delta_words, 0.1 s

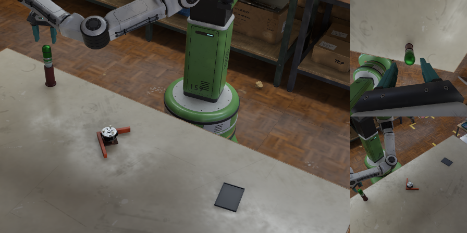R -476 1118 1859, 0 100 0, -99 0 12, 60. Base. Camera 1349, 3 63 78, 100 -5 0

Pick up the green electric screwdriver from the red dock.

R left 1 down 20 away 3
